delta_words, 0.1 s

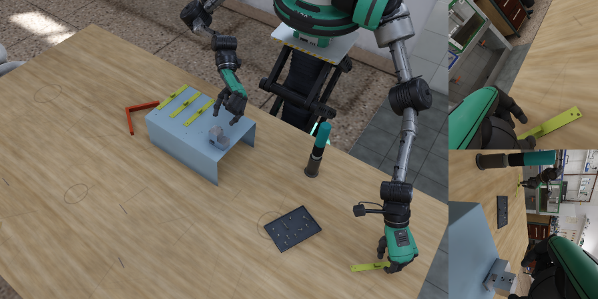R -5 803 763, -46 66 -60, 79 -1 -61, 29, tips 15 17 124, 15 77 125, 6 44 74, -10 40 66, -21 40 59. L 433 980 380, 0 100 0, -19 0 98, 10, tips 15 -29 124, 15 -65 125, 6 -43 74, -10 -40 66, -21 -39 59. Base. Camera 1013, -1 78 62, 100 1 0

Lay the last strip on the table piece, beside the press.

R right 0 open 1t500500500i500499500m500500500r500500500l500500500 L left 7 down 12 away 2 tipaway 0 close 5t500497499i500503499m500500497r500500497l501500498
